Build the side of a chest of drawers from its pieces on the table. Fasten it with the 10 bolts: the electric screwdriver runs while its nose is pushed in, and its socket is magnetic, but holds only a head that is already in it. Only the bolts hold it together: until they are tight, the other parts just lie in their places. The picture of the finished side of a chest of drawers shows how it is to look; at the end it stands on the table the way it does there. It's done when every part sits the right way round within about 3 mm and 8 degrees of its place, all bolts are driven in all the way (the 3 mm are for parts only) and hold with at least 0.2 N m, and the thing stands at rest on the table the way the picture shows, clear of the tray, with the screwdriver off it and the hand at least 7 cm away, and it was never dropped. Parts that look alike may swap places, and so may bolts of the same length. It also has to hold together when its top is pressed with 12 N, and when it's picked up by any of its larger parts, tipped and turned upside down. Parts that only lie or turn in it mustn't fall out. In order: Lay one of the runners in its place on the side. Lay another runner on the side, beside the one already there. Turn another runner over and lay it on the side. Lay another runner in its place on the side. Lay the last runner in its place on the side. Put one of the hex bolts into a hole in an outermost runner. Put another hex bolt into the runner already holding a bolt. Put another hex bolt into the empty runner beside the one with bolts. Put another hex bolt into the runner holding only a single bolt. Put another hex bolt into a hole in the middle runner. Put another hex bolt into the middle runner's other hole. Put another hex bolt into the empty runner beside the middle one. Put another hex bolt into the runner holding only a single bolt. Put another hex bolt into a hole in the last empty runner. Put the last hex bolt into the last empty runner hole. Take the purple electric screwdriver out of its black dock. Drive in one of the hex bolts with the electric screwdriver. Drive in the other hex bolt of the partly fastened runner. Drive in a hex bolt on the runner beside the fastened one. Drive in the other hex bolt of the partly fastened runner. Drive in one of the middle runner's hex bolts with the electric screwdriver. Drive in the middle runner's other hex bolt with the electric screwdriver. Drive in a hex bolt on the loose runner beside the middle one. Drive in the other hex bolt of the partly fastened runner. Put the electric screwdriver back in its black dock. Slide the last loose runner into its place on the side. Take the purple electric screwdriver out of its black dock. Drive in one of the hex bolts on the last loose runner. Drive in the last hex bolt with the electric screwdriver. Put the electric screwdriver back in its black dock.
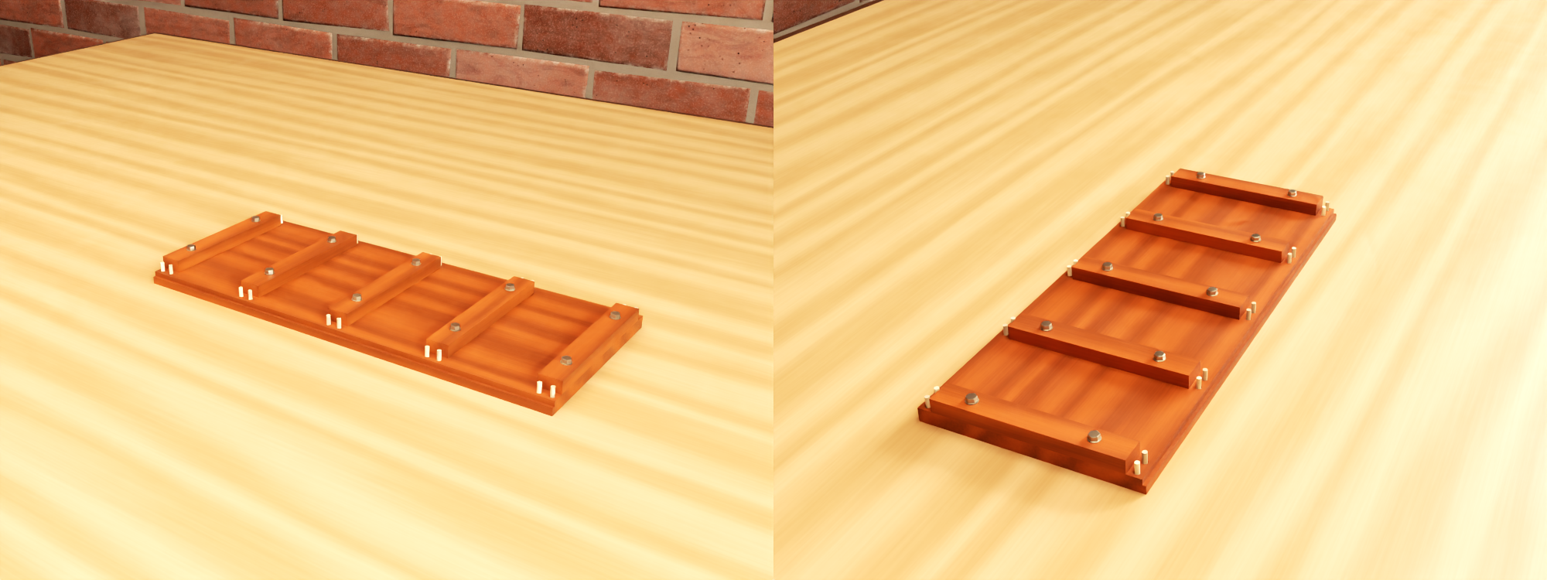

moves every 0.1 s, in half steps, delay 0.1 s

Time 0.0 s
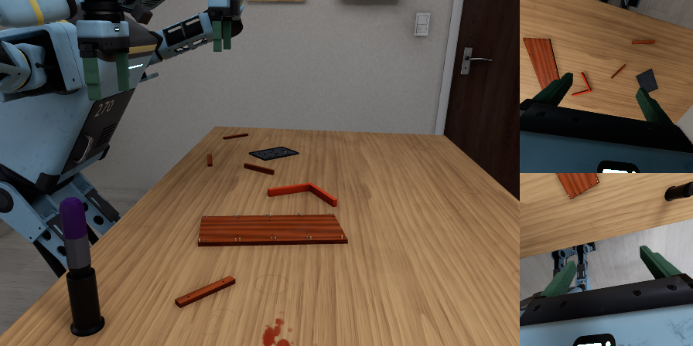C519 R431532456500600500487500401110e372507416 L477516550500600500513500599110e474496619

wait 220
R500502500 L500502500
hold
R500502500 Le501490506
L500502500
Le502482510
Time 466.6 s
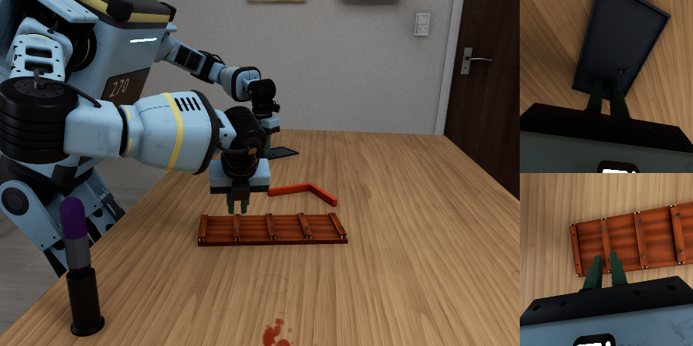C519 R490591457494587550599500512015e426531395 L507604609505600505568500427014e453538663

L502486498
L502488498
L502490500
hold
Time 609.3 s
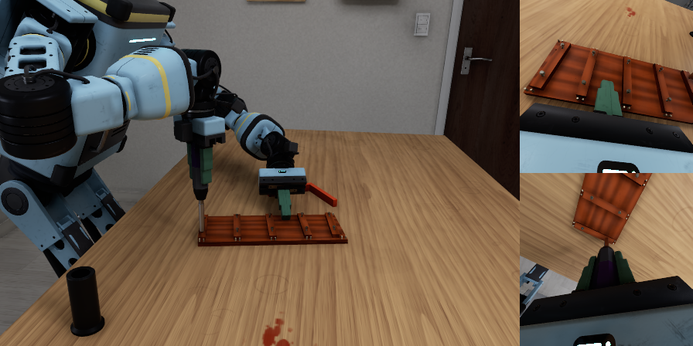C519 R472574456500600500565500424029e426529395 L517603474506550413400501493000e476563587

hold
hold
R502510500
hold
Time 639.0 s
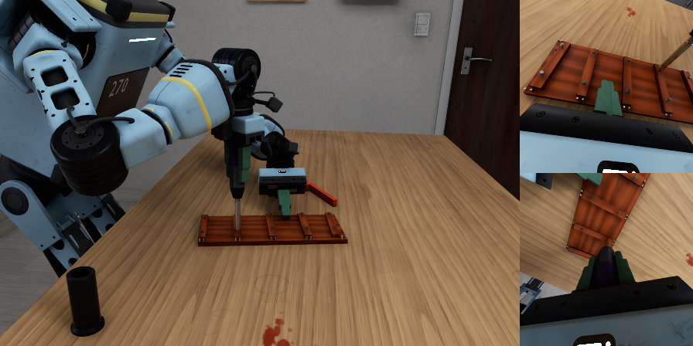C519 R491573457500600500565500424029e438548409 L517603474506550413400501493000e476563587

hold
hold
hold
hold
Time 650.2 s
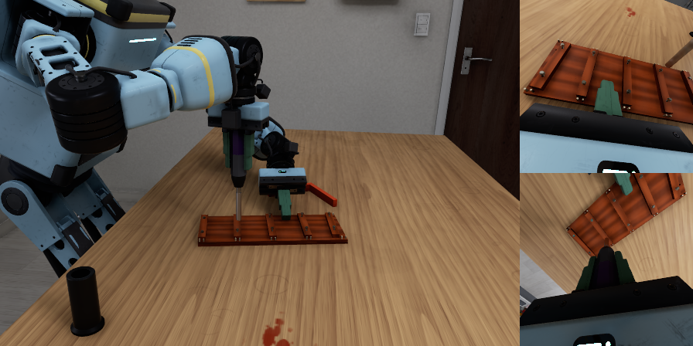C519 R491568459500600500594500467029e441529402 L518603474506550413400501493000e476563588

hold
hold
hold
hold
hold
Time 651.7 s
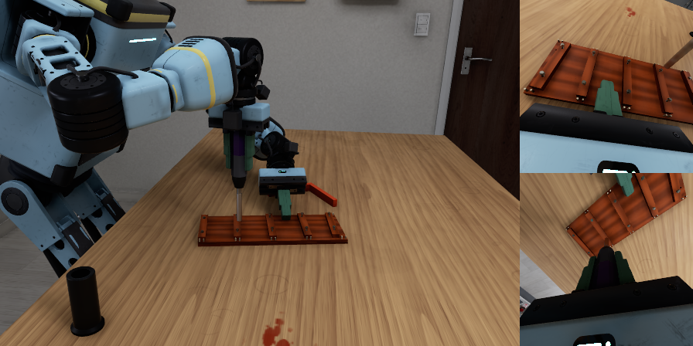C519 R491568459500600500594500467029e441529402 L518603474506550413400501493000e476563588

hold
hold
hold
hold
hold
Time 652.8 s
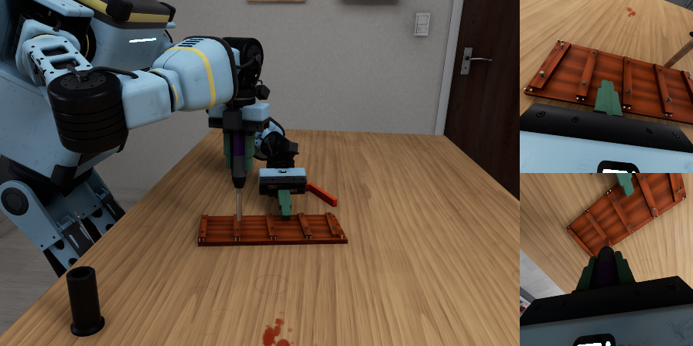C519 R491568459500600500594500467029e441529402 L518603474506550413400501493000e476563588

hold
hold
hold
hold
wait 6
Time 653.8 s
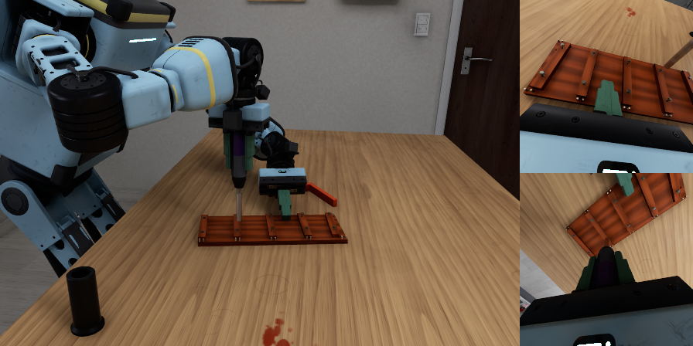C519 R491568459500600500594500467029e441529402 L518603474506550413400501493000e476563588

hold
hold
hold
hold
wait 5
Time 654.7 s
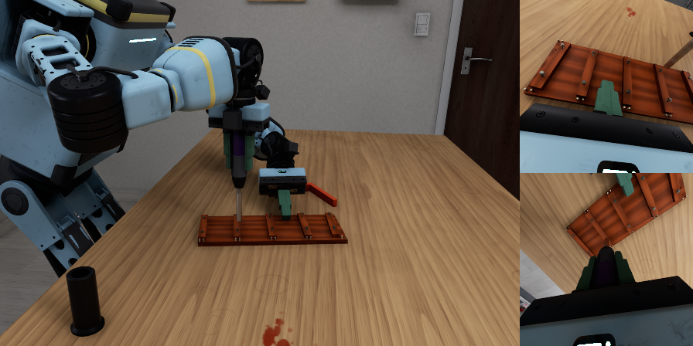C519 R491568459500600500594500467029e441529402 L518603474506550413400501493000e476563588

hold
hold
hold
hold
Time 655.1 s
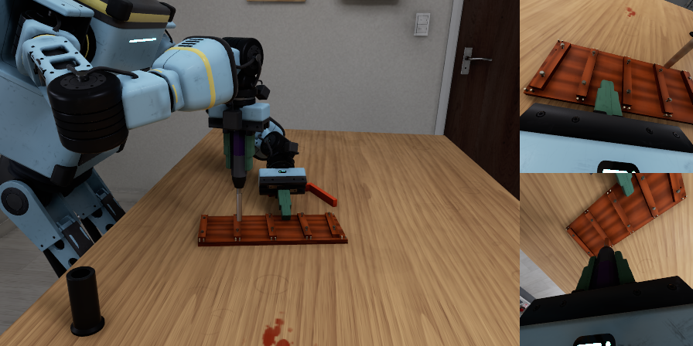C519 R491568459500600500594500467029e441529402 L518603474506550413400501493000e476563588

hold
hold
hold
R501500496
R499504492
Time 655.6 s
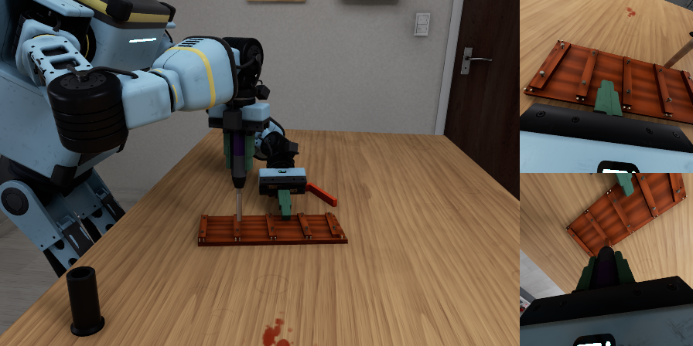C519 R491568459500600500594500467029e441529402 L518603474506550413400501493000e476563588

R496508489
R496510489
R499510492
R501510496
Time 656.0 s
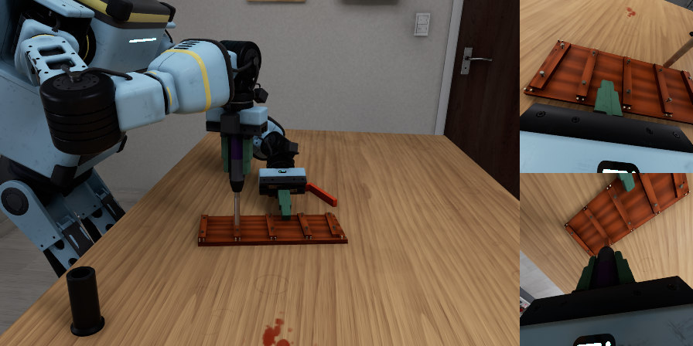C519 R490570457500600500594500467029e439529401 L518603474506550413400501493000e476563588

R502512500
R502512500
R502512500
R504510499
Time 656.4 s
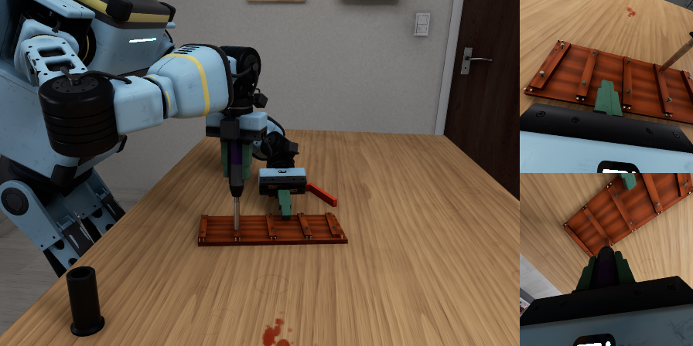C519 R490572457500600500594500467029e439530401 L518603474506550413400501493000e476563587

R502512500
hold
R502510498
hold
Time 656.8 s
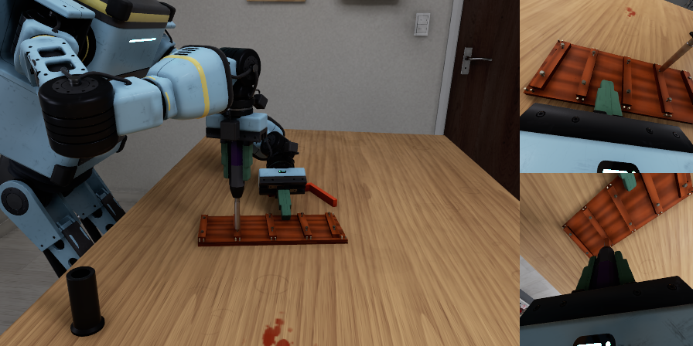C519 R490573457500600500594500467029e439531401 L517603474506550413400501493000e476563587

hold
R502508498
R502510498
hold
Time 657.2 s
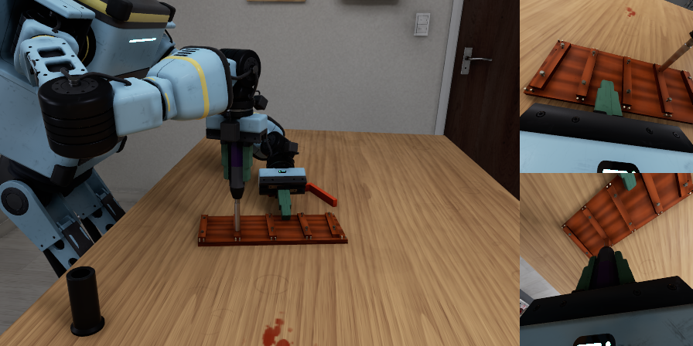C519 R490574457500600500594500467029e438531401 L517603474506550413400501493000e476563587

hold
R502510498
hold
R502510500
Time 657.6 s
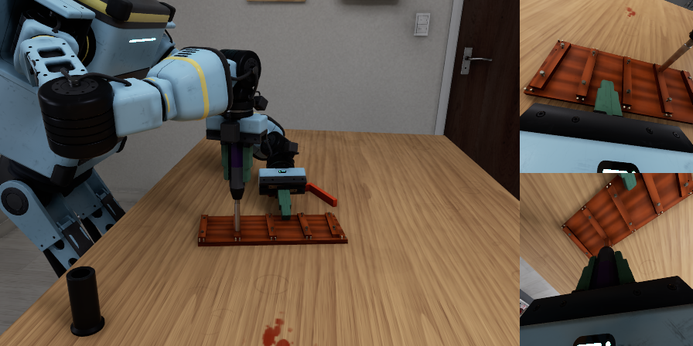C519 R490574457500600500594500467029e438531401 L517603474506550413400501493000e476563587

hold
hold
hold
R502510498
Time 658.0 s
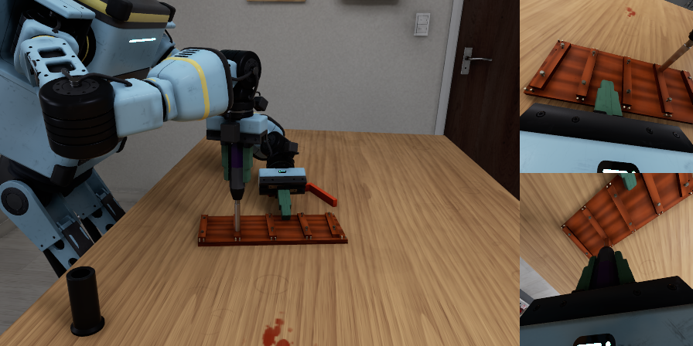C519 R491574457500600500594500467029e439531401 L517603474506550413400501493000e476563587

hold
hold
R502510500
hold
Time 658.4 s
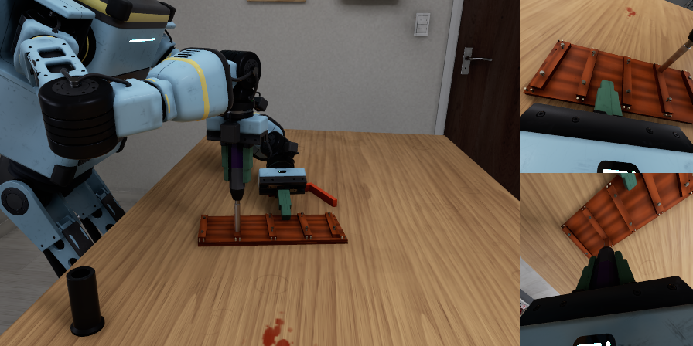C519 R491574457500600500594500467029e439531401 L517603474506550413400501493000e476563587

hold
hold
R502510498
hold
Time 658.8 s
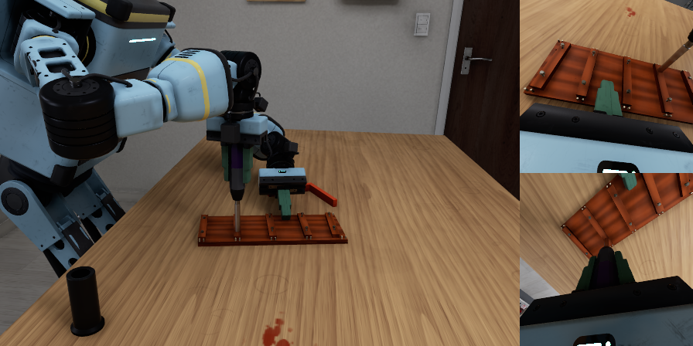C519 R491574457500600500594500467029e439531401 L517603474506550413400501493000e476563587

hold
R502510500
hold
hold
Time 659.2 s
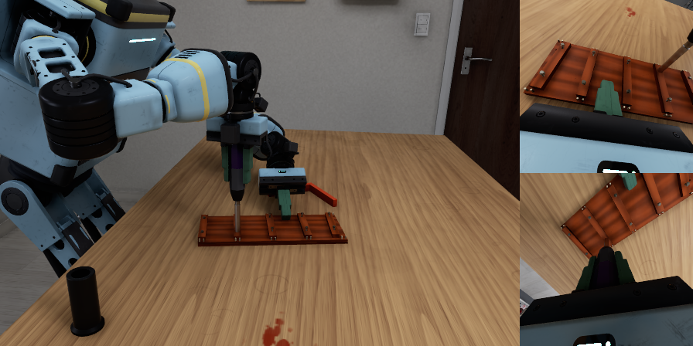C519 R491575457500600500594500467029e439531401 L517603474506550413400501493000e476563587

hold
R502510498
R502510500500500500500
hold
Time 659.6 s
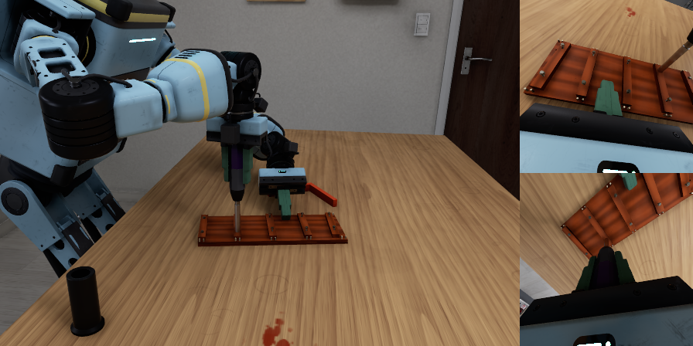C519 R491575457500600500595500467029e438531401 L517603474506550413400501493000e476563587

R502510500
hold
hold
R502512498
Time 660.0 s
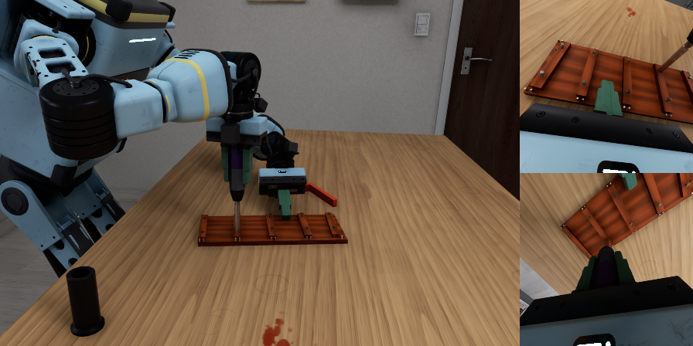C519 R490575457500600500595500468029e439531401 L517603474506550413400501493000e476563587

hold
R502510498
hold
hold
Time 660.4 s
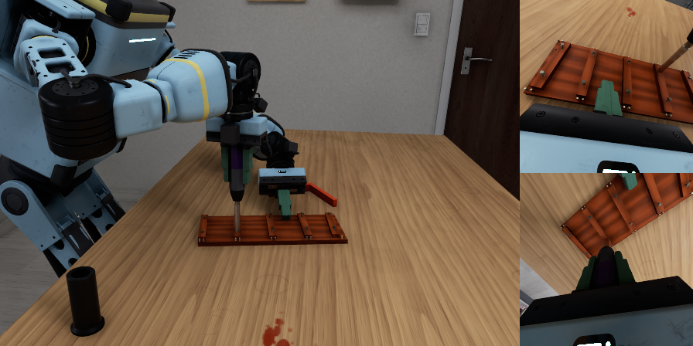C519 R490575457500600500595500468029e438531401 L517603474506550413400501493000e476563588

hold
hold
R502512500
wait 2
R502510498
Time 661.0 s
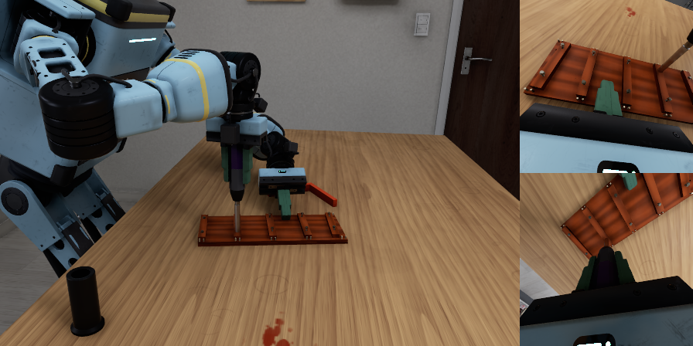C519 R490575457500600500595500468029e439531401 L517603474506550413400501493000e476563587

hold
hold
hold
hold
hold
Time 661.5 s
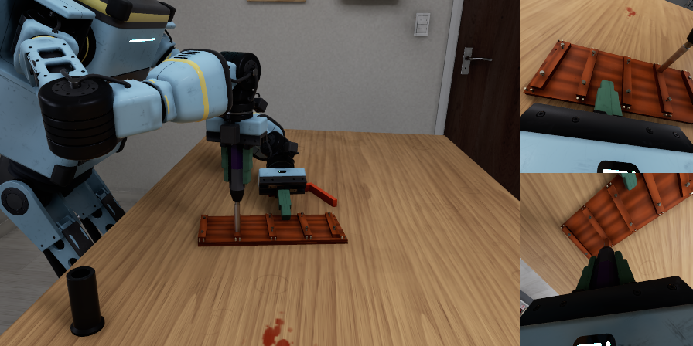C519 R490575457500600500595500468029e438531401 L517603474506550413400501493000e476563588

hold
hold
Re490602538
hold
hold
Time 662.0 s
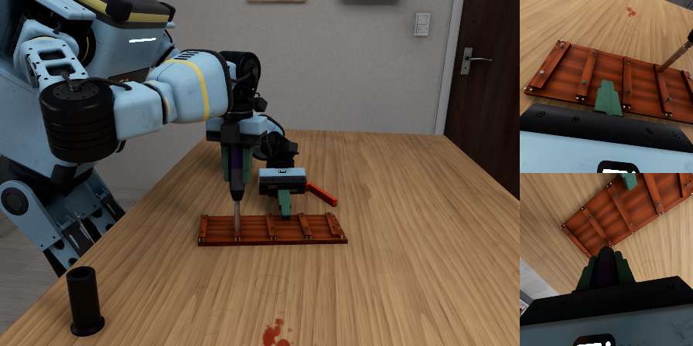C519 R491575457500600499595500468029e438542406 L517603474506550413400501493000e476563588

hold
hold
hold
hold
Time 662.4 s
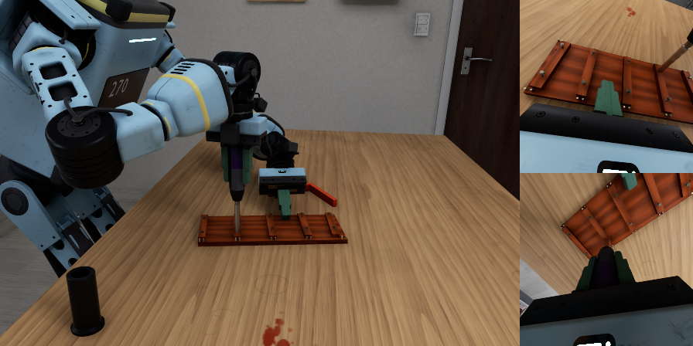C519 R490575457500600500595500468029e437544406 L517603474506550413400501493000e476563588

hold
hold
hold
hold
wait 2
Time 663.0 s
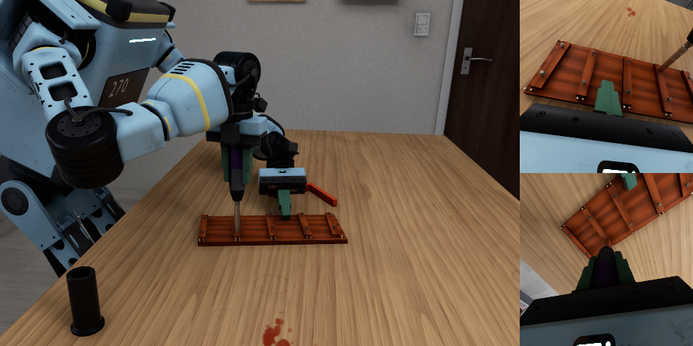C519 R490575457500600500595500468029e437544406 L517603474506550413400501493000e476563588

hold
hold
hold
hold
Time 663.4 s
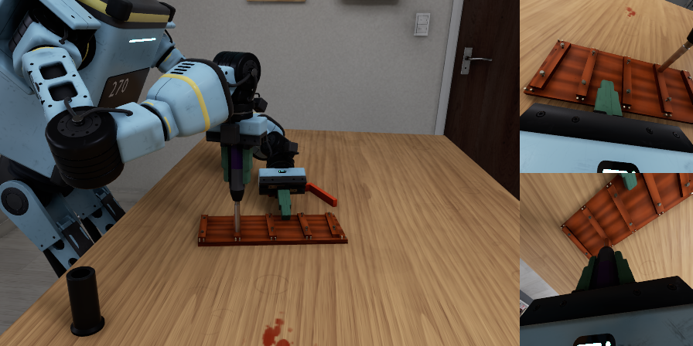C519 R490575457500600500595500468029e437544406 L517603474506550413400501493000e476563588

hold
hold
hold
hold
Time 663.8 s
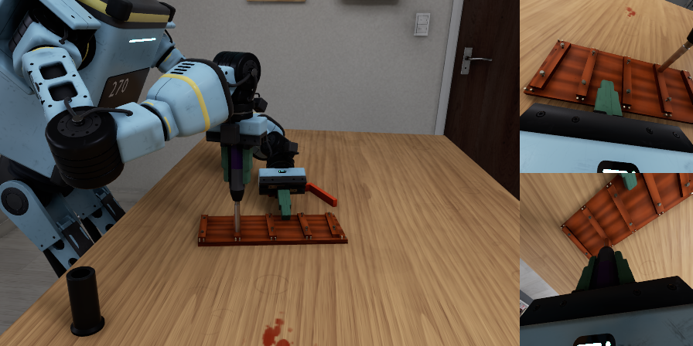C519 R490575457500600500595500468029e437544406 L517603474506550413400501493000e476563588

hold
hold
hold
hold
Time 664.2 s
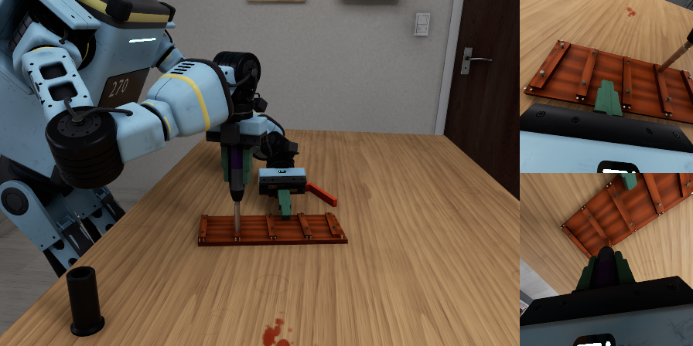C519 R490575457500600500595500468029e437544406 L517603474506550413400501493000e476563588

hold
hold
hold
hold
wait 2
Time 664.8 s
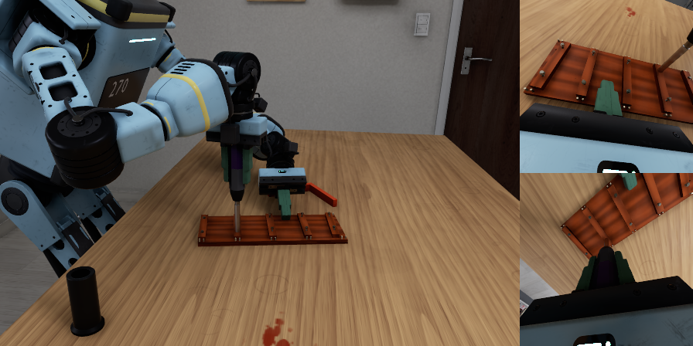C519 R490575457500600500595500468029e437544406 L517603474506550413400501493000e476563588

hold
hold
hold
hold
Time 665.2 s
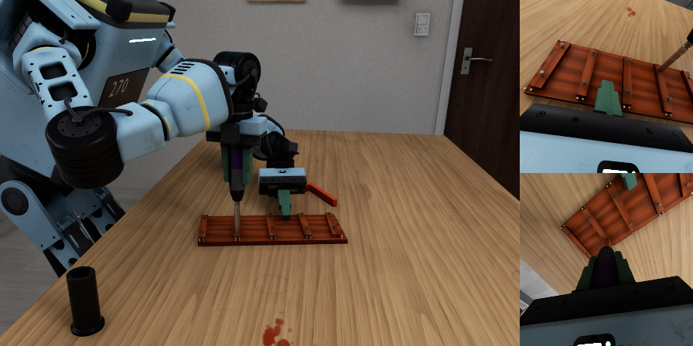C519 R490575457500600500595500468029e437544406 L517603474506550413400501493000e476563588

hold
hold
hold
hold
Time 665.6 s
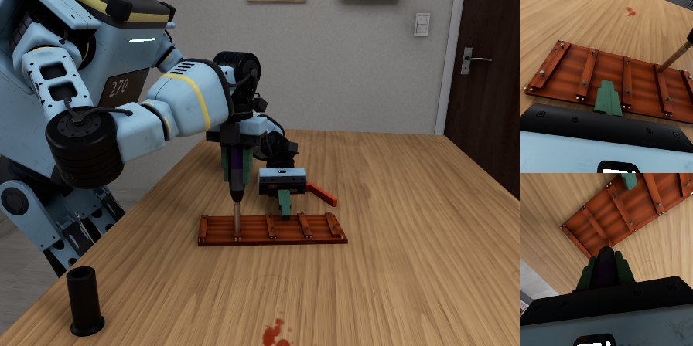C519 R490575457500600500595500468029e437544406 L517603474506550413400501493000e476563588

hold
hold
hold
hold
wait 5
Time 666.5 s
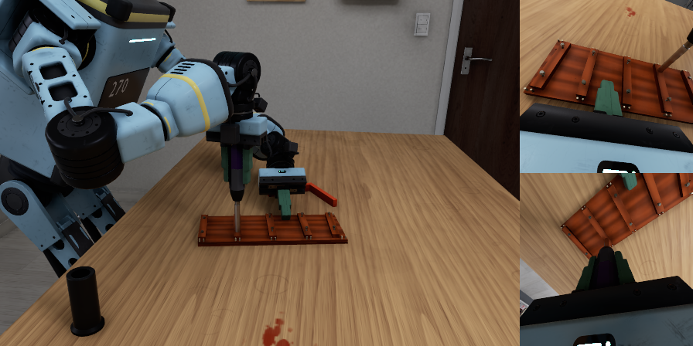C519 R490575457500600500595500468029e437544406 L517603474506550413400501493000e476563588

hold
hold
hold
hold
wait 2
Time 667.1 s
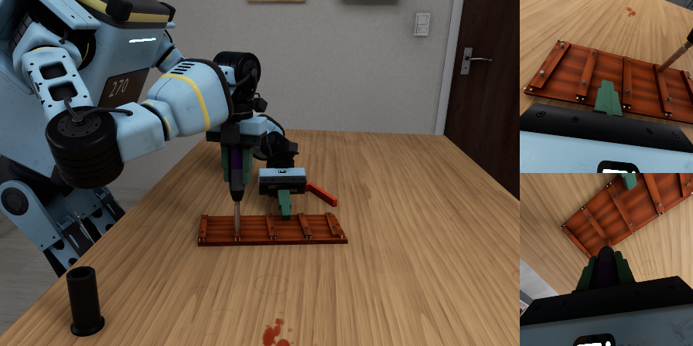C519 R490575457500600500595500468029e437544406 L517603474506550413400501493000e476563588

hold
hold
hold
hold
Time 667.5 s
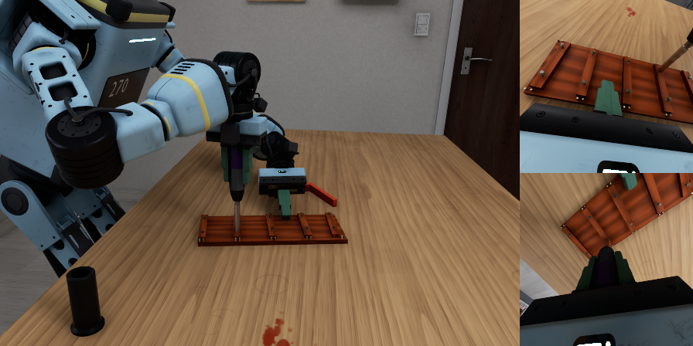C519 R490575457500600500595500468029e437544406 L517603474506550413400501493000e476563588

hold
hold
hold
hold
hold
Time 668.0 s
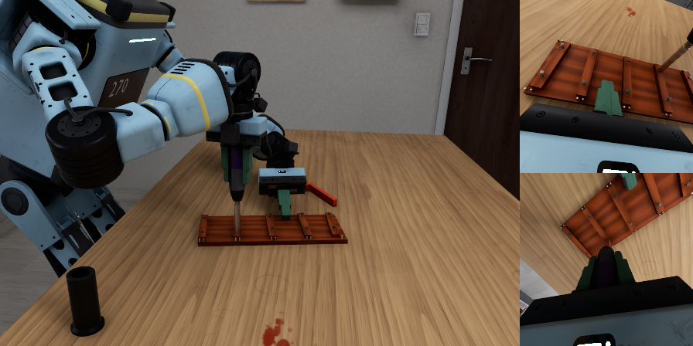C519 R490575457500600500595500468029e437544406 L517603474506550413400501493000e476563588

hold
hold
hold
hold
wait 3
